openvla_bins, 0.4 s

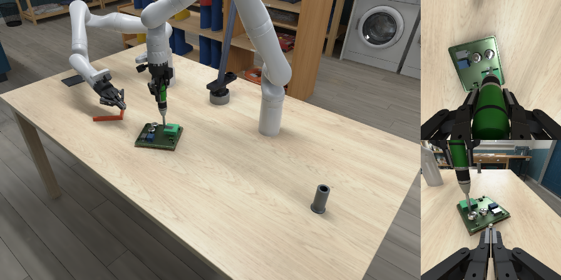R -386 -152 1403, 71 64 -30, -66 45 -60, 1. L -198 -183 1301, -1 80 60, 40 -55 73, 39. Camera 831, 0 -80 -61

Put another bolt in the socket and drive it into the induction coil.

140 134 116 120 130 121 1 128 128 128 128 128 128 89
